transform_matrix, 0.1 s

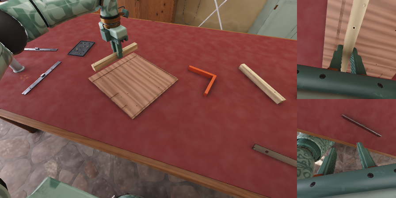R 399 -299 1017, 0 0 -100, 50 -87 0, 46. L 656 295 857, 0 0 -100, -44 -90 0, 18. Base. Head 17 53. Camera 220 22 1188, 57 18 -80, 29 -96 0
right matrix: 0.866 0.501 -0.003 0.399 0.501 -0.866 0.000 -0.299 -0.002 -0.001 -1.000 1.017; gripper: 0.046
left matrix: 0.896 -0.444 -0.003 0.656 -0.444 -0.896 0.002 0.295 -0.003 0.000 -1.000 0.857; gripper: 0.018
base: 0.000 0.000 0.000
head: 0.298 0.925

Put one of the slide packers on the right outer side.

left matrix: 0.896 -0.444 -0.003 0.655 -0.444 -0.896 0.002 0.295 -0.003 -0.001 -1.000 0.854; gripper: 0.000
